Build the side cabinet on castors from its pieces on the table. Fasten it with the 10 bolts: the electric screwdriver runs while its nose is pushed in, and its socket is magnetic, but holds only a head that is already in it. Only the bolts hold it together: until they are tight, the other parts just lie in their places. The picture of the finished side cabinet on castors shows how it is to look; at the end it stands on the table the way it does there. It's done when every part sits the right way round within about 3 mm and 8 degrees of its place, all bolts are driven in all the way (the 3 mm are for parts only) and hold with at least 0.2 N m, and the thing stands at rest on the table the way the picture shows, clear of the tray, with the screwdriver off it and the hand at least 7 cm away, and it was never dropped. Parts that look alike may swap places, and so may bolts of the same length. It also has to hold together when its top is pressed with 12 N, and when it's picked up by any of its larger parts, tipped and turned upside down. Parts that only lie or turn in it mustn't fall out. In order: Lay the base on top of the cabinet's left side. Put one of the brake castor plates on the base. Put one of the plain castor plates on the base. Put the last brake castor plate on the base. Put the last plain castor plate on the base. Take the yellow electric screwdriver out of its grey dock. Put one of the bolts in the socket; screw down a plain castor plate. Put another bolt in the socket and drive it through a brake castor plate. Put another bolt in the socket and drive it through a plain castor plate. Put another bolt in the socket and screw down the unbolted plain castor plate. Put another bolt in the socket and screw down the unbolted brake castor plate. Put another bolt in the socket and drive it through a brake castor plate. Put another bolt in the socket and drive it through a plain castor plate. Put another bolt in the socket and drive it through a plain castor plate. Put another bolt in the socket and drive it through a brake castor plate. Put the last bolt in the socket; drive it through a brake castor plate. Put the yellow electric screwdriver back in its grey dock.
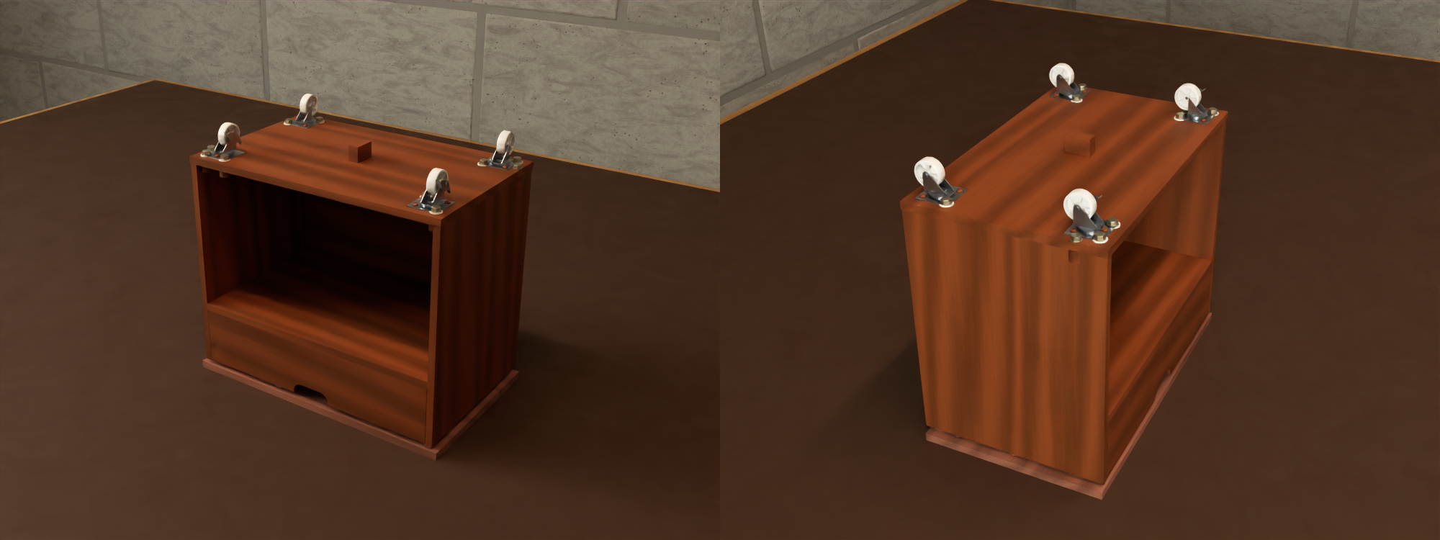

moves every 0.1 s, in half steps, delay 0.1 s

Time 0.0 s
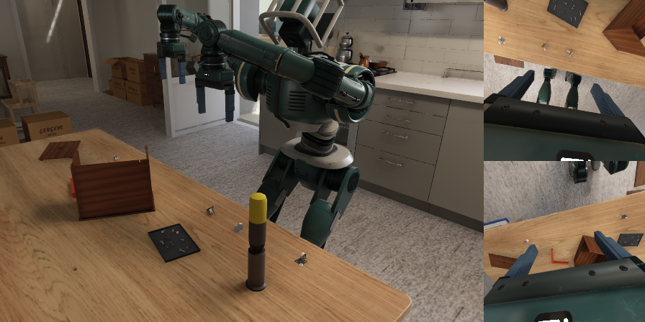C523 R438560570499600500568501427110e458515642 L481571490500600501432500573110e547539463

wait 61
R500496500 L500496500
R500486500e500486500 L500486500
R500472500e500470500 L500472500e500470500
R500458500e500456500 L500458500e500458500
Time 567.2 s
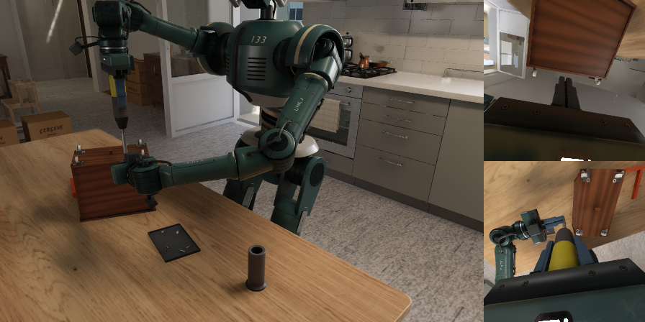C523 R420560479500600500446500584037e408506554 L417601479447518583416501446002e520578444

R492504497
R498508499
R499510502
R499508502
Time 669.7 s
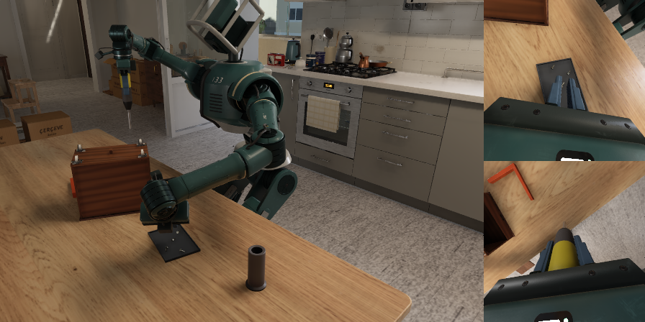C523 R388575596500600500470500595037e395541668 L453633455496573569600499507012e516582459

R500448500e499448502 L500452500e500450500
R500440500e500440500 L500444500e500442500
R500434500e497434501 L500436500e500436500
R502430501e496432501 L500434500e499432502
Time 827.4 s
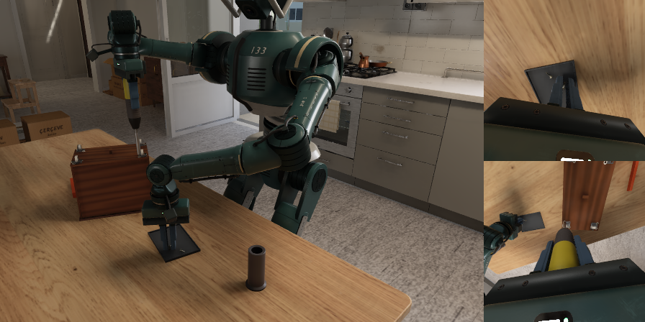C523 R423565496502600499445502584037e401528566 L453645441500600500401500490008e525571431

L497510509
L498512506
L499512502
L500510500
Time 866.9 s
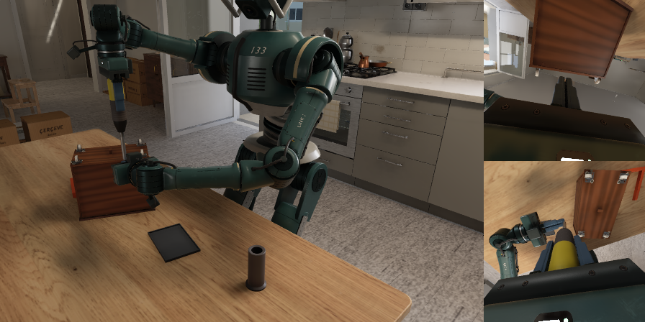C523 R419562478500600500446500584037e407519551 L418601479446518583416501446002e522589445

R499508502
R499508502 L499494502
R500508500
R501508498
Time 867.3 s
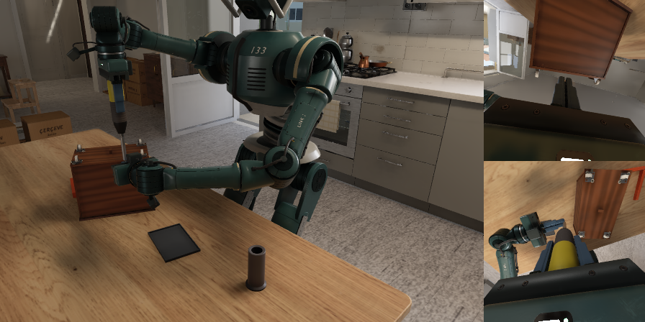C523 R419563478501600500446500584037e407519552 L418602479447518582416501446002e522589445

R501510498
R500510500
hold
R500508500
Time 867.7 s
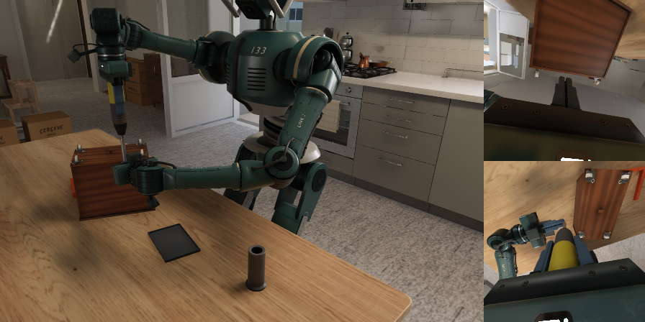C523 R419564478500600501446500584037e407520551 L418602479447518583416501446002e522589445

R500498500 L500498500500500500500
hold
hold
hold
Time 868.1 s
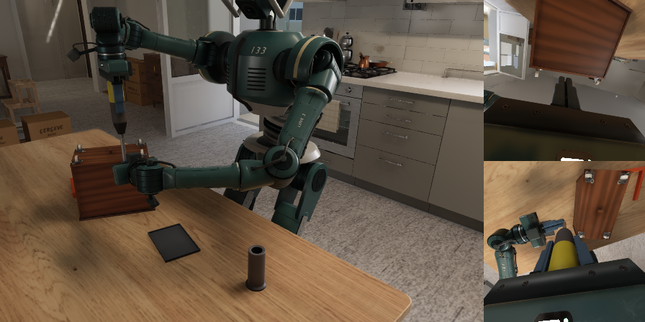C523 R419563478500600501446500584037e407520551 L418602479447519583416501446002e522588445

hold
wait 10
L500498500502500501514
R501500498 L500498500502500501510
hold
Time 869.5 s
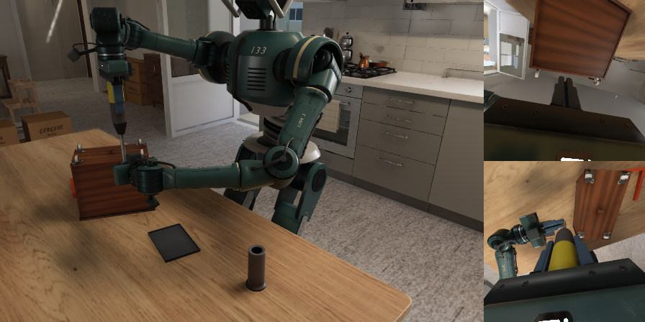C523 R418564478500600500446500584037e407520551 L418602479447519583416501446008e522588445

hold
R502498501 L503498499500500500508
R502486501 L510496489
R501468503 L522498472497500497500
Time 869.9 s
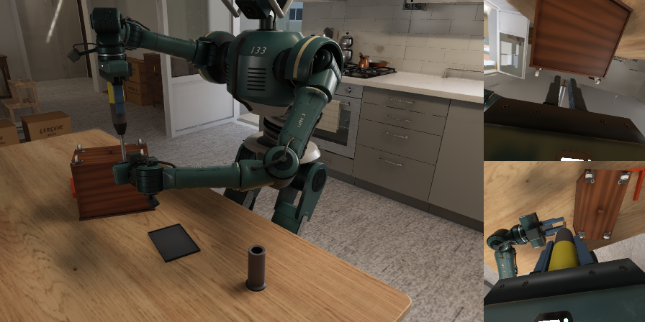C523 R419564478500600500446500584037e407520551 L418601479447518583416501446020e522588445

R502452520 L544498458492500491500
R503450541 L566496448490498486500
R503458568 L583496448487498483500
R502472589 L592494451485498480500
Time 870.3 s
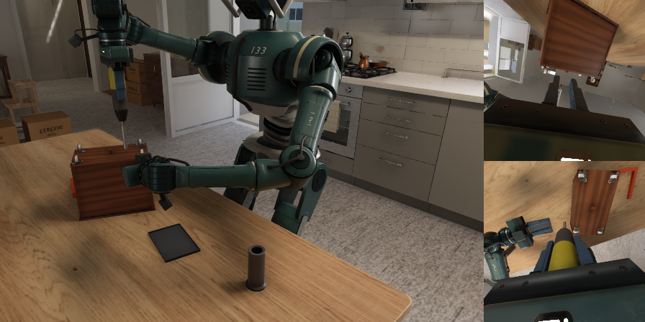C523 R419555484500600500446500584037e407516555 L430600469448527581417504445020e530586439

R500482601 L594492451485498480500
R499490605 L592492453485498480500
R499496603 L593492455485496480500
R501500597 L594492458485496482500
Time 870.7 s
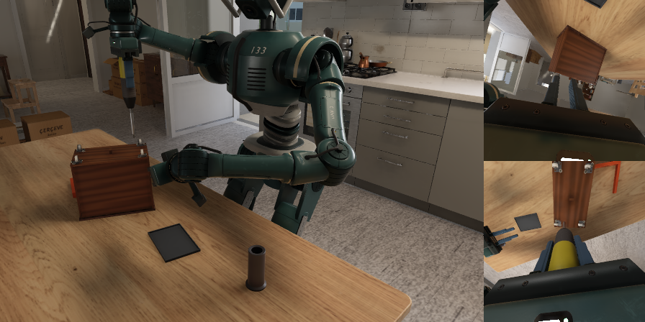C523 R419552506500600500446500584037e402516574 L450599458451544575419510442020e549579430

R502512589 L597492454487496483500
R501524574 L598490453487496481500
R499530546 L596490452485496480500
R499526521 L596490452485496482500
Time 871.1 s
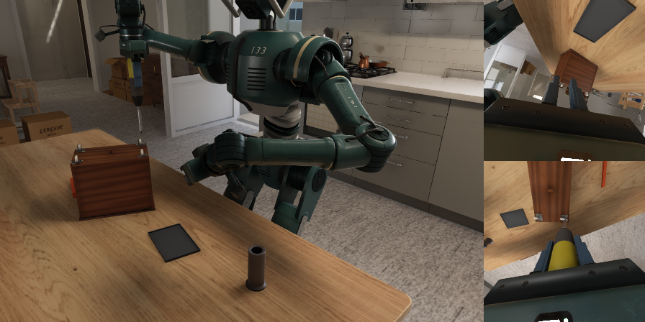C523 R419556524500600500446500584037e401521593 L472597448455559568423514437020e567569427

R500518506 L596492452485496482500
R502512501 L596492454485496480500
R502506501 L594490453485496482500
L594492453485494482500
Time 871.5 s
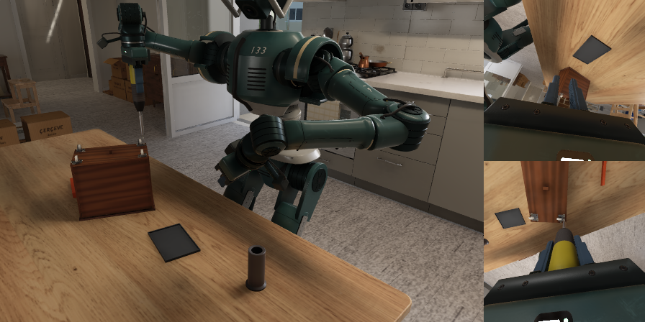C523 R420560525500600500446500584037e401523596 L493595437462572558428516433020e583558428

L596492454483494482500
L598490453483494482500
L599492455484494484500
L597496456484494484500
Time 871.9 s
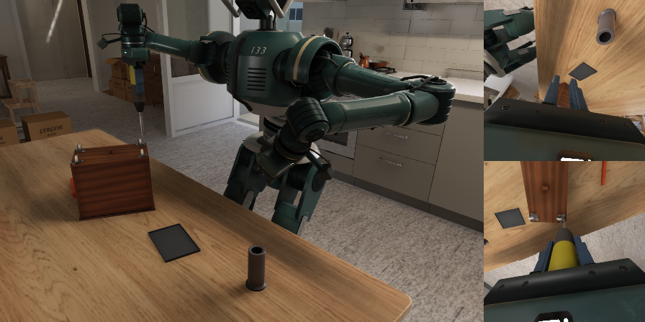C523 R419560525500600500446500584037e401524596 L514593427469583547434517427020e596546433

L594494453482492484500
L593490449482492484500
L592488451484492484500e530460535
Re501494503 L593488455484492484500
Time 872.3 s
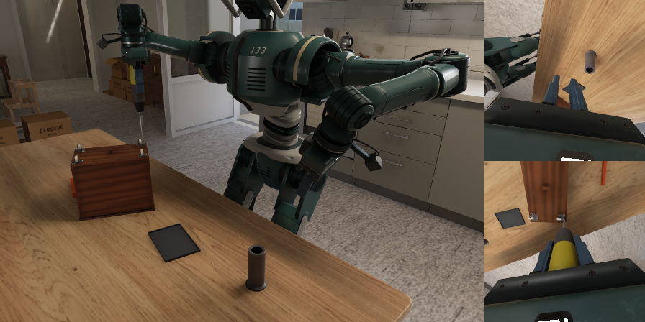C523 R419560525500600500446500584037e401524596 L535591416477591534440514421020e606533441

L596488454482492484500e526460536
L596488454482492484500
L595492456482492485500
L597494454482492485500
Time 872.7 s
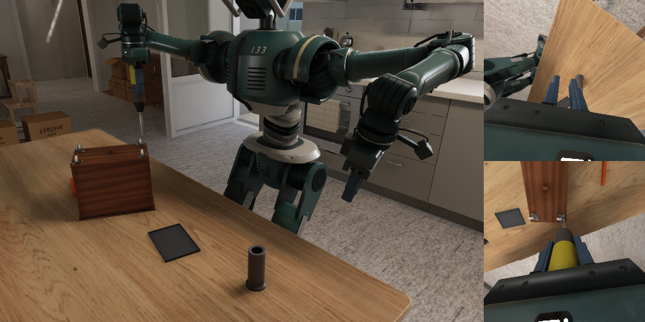C523 R420560525500600500446500584037e401523596 L556588406486597520447510416020e612524449

L600496453482492485500
L598502453481492487500
L584516456483492488500
R500498500 L566526465487494489500
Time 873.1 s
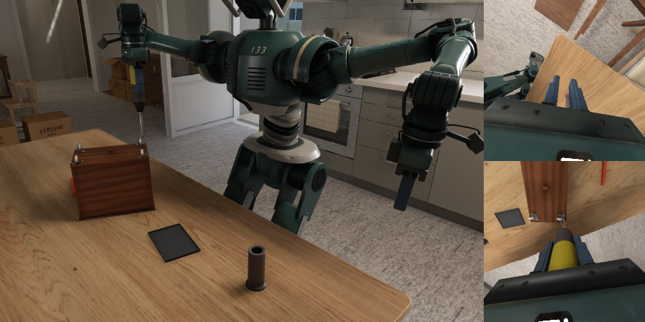C523 R420560525500600500446500584037e401523596 L577588396495600506453503412020e615518456

L538528481492496493500
L513522494495498496500
L500514500
hold
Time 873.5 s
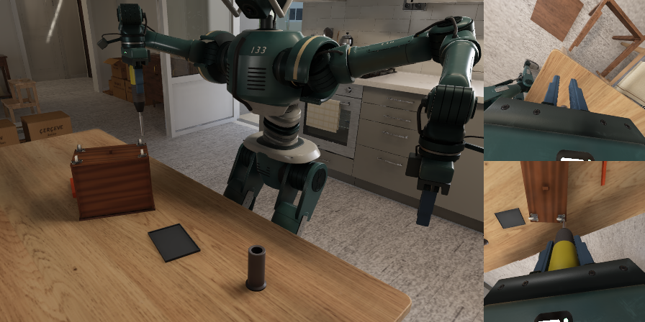C523 R419560525500600500446500584037e401523596 L584594392499600501455500411020e615517457

L500500500
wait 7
R499502497
R499506497
R501508498
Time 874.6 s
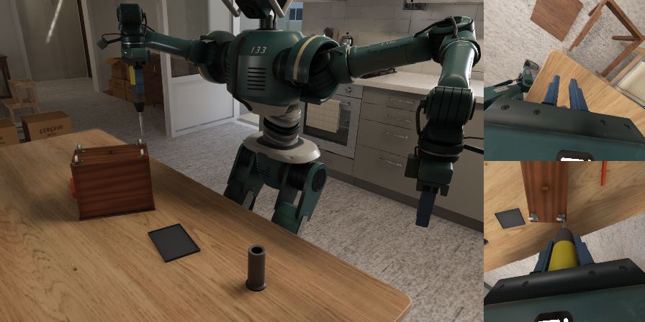C523 R419561525500600500446500584037e401523596 L584594392499600500455500411020e615517457

R500506500
R500506500
R500506500
R500504500
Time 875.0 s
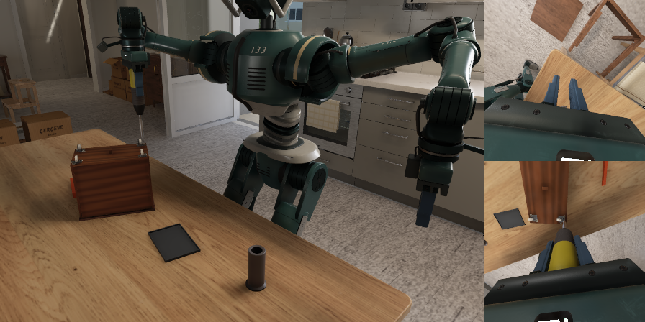C523 R419563525500600500446500584037e401524596 L584594392499600500455500411020e615517457

hold
hold
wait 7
R501498498
R503498497
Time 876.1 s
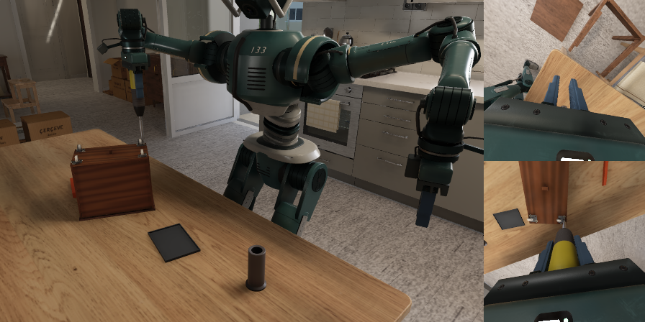C523 R419564525500600500446500584037e401524596 L584594392499600500455500411020e615517457

hold
R501500498
R498502499
R500504500
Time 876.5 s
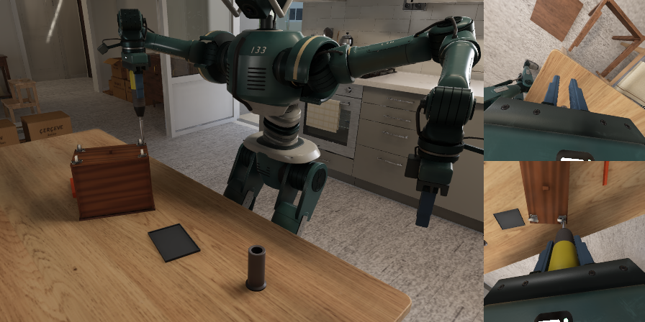C523 R419564524500600500446500584037e401524596 L584594392499600500455500411020e615517457

R500498500
hold
R500498500
hold
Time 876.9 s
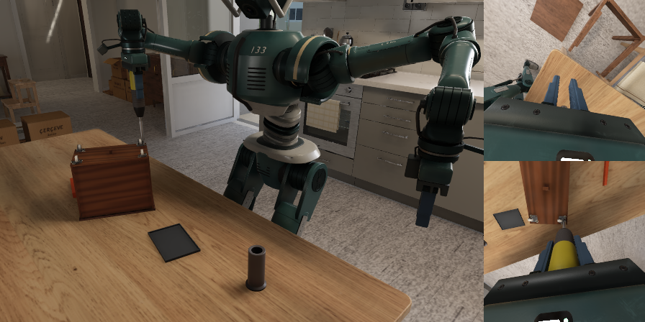C523 R419564524500600500446500584037e401524596 L584594392499600500455500411020e615517457

hold
hold
R500496500
R500492500
R499490502
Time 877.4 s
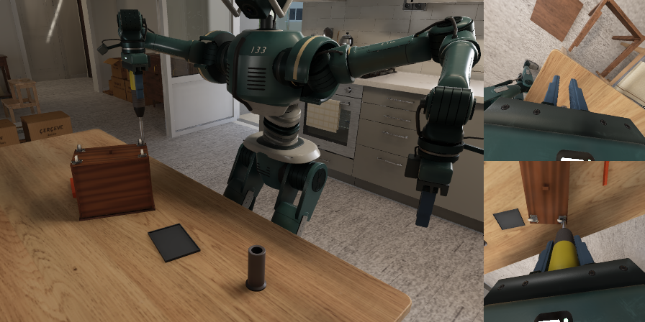C523 R419564524500600500446500584037e401524596 L584594392499600500455500411020e615517457

R501492503
hold
R500496500
hold
hold
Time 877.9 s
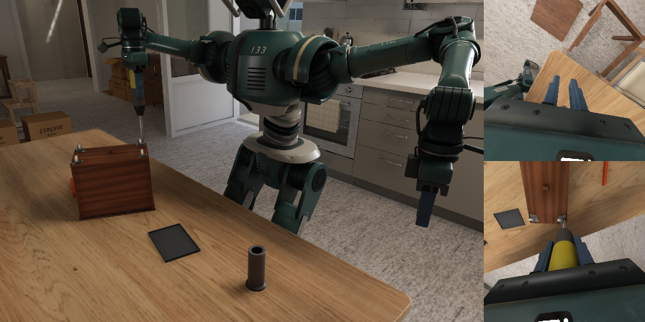C523 R419563525500600500446500584037e401524596 L584594392499600500455500411020e615517457

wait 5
R501502498
R501504498
R500504500
R499504502
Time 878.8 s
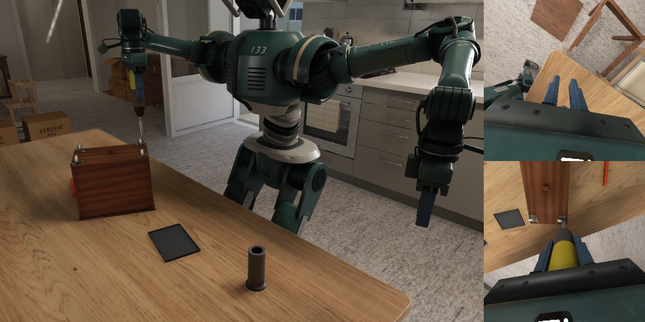C523 R419564524500600500446500584037e401524596 L584594392499600500455500411020e615517457

R499504502
R499504502
R502502501
R502502501
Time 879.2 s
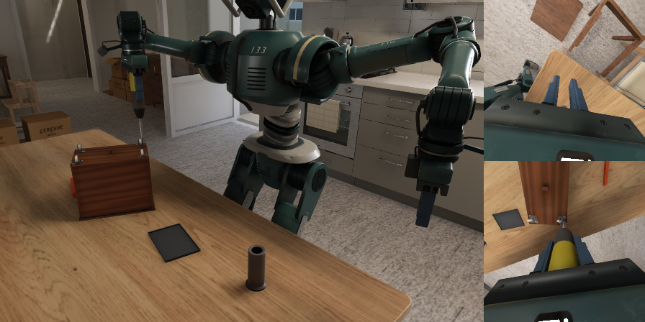C523 R419566525500600500446500584037e401525596 L584594392499600500455500411020e615517457

R500504500
R500506500
R500498500
hold
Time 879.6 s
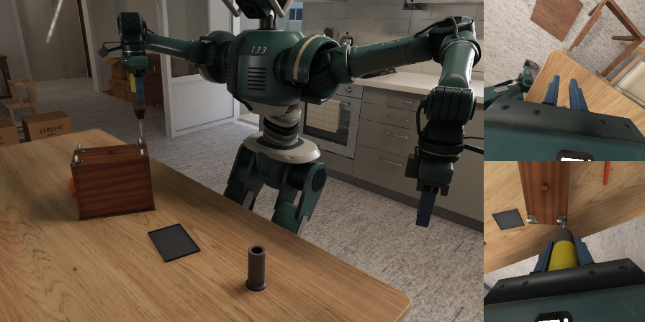C523 R419566525500600500446500584037e401525596 L584594392499600500455500411020e615517457

hold
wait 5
R498498499
hold
hold
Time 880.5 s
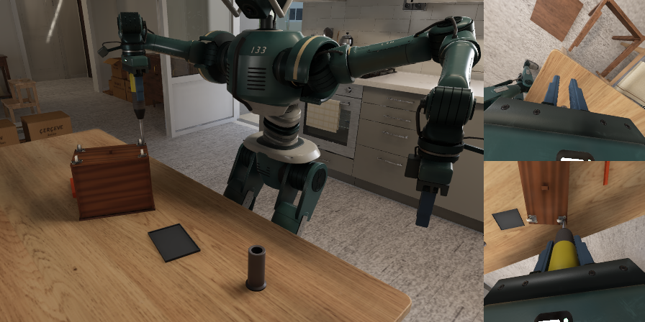C523 R419566525501600500446500584037e401525596 L584594392499600500455500411020e615517457

R501498498
hold
R501498503
hold
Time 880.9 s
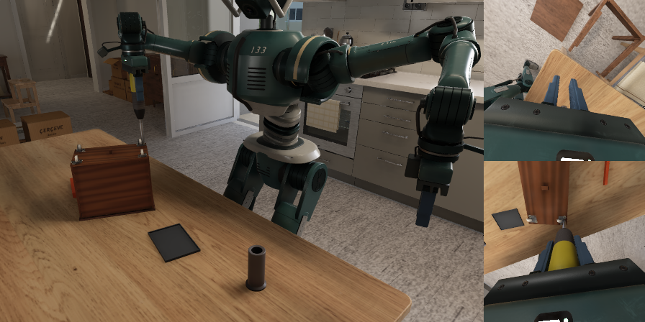C523 R419566525500600501446500584037e401525596 L584594392499600500455500411020e615517457

hold
R500498500
hold
hold
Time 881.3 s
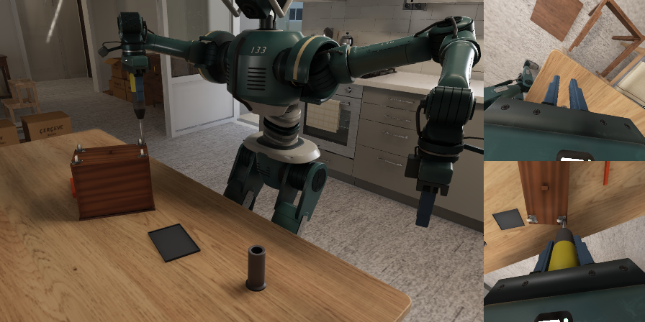C523 R419566525500600500446500584037e401525596 L584594392499600500455500411020e615517457

R500498500
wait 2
R500500500
R500502500
R498506499
R498508499
R500506500500502500500
R500506500
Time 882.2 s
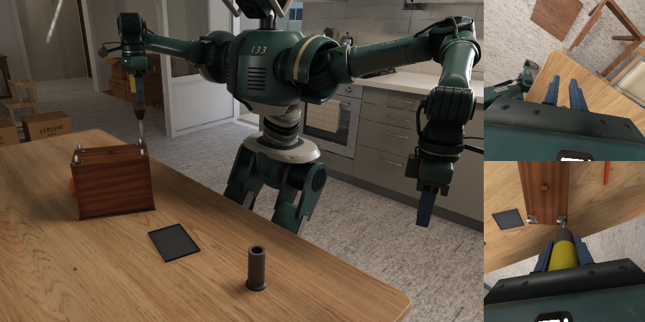C523 R419566525501600500446500584037e401526596 L584594392499600500455500411020e615517457

hold
hold
hold
R500506500
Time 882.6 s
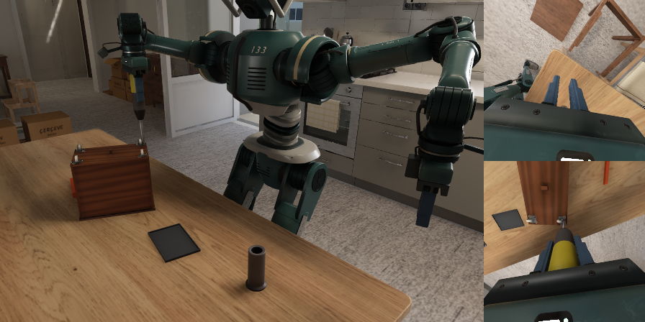C523 R419567525500600500447500585037e401526596 L584594392499600500455500411020e615517457

hold
R500506500500502500500
hold
hold
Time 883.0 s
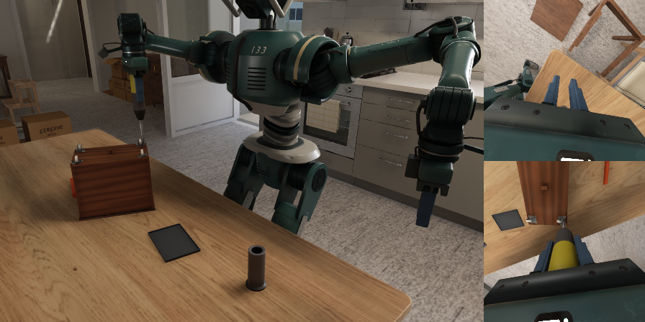C523 R419567525500600500447500585037e401526596 L584594392499600500455500411020e615517457

R500506500
hold
hold
R498506499
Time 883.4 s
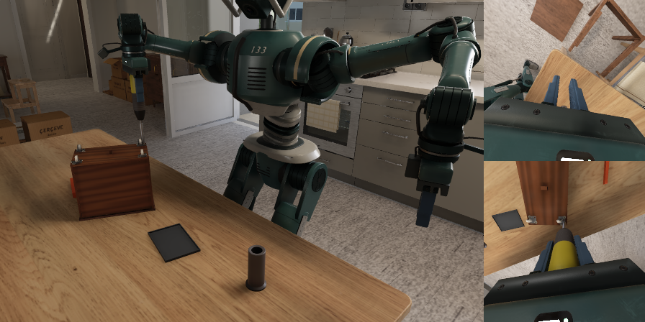C523 R419567525500600500448500585037e401526596 L584594392499600500455500411020e615517457

R498506499500502500500
R500506500
hold
R500506500
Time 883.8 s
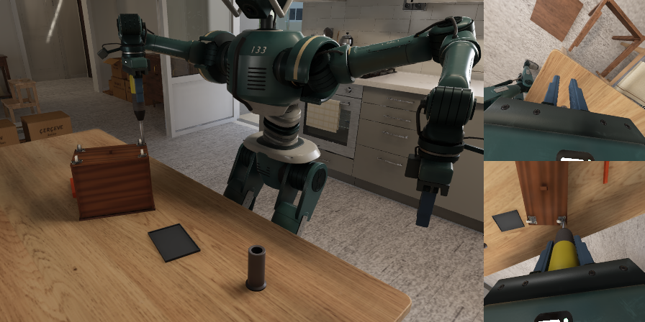C523 R419567525501600500448500586037e401526596 L584594392499600500455500411020e615517457

hold
hold
R500506500500502500500
hold
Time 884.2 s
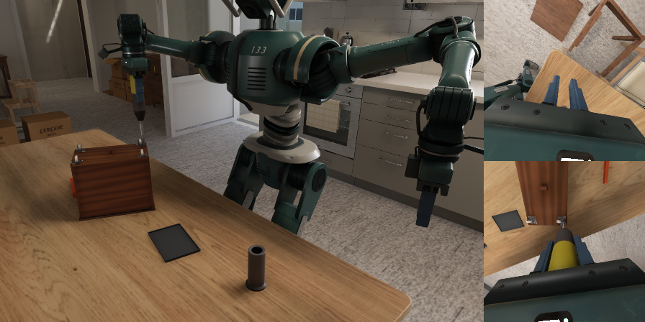C523 R419567525500600500448500586037e401526596 L584594392499600500455500411020e615517457

hold
R499506502
hold
R500506500
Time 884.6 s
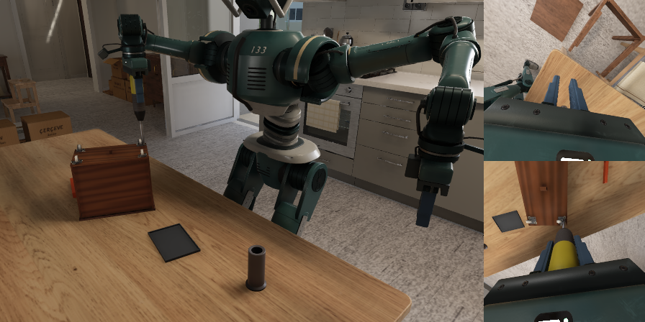C523 R419567525500600500449500586037e401526596 L584594392499600500455500411020e615517457

R498506499500502500500
hold
R500506500
R500506500
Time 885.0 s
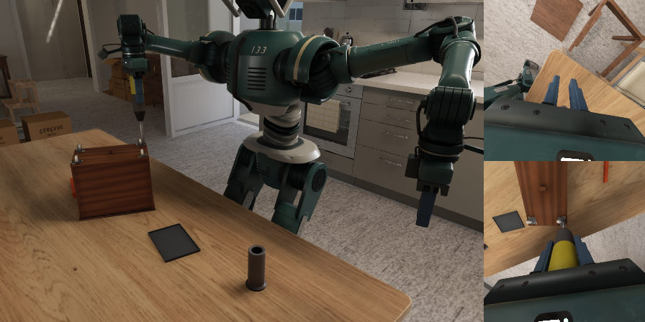C523 R419568525501600500450500586037e401526596 L584594392499600500455500411020e615517457

hold
R500506500
R500506500500502500500
hold
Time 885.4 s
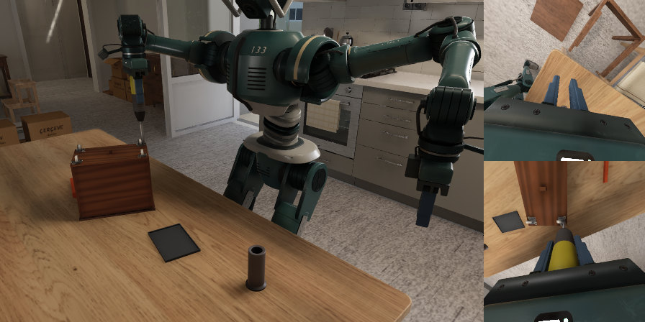C523 R419568525500600500450500586037e401526596 L584594392499600500455500411020e615517457

R500498500500500500500
hold
hold
hold
